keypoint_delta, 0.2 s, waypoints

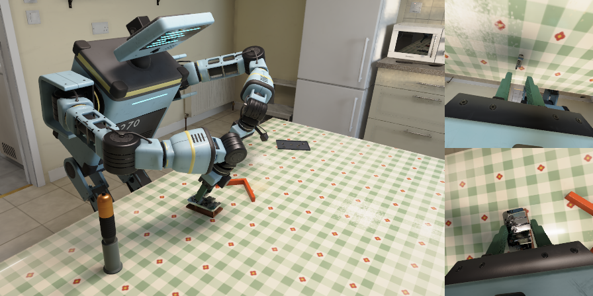R -42 613 997, -40 88 25, 53 0 85, 49. L 57 591 1308, -36 88 30, -65 0 -76, 30. Base. Camera 1429, 1 41 91, 100 -3 0

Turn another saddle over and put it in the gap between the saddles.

R500503500503500506496500494 L500500500500500500500500500 B500500500
